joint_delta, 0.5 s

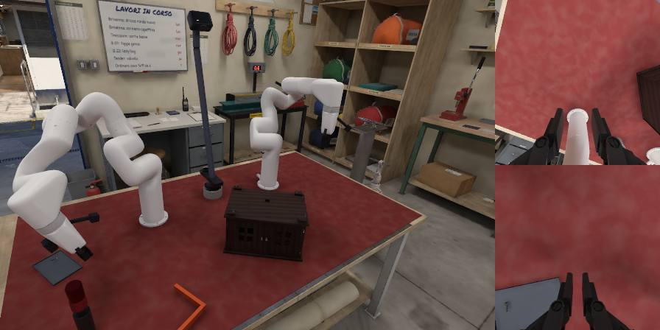R joints -143 38 87 134 -29 68 -138, 256 -609 93, -4 37 -93, 97 24 6, 13. L joints 30 -55 -35 132 -29 96 35, 299 470 330, 0 0 -100, 50 -86 0, 40. Camera 1110 -556 762, -74 52 -42, 55 83 5

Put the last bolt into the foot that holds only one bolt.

R311474526589328370435500
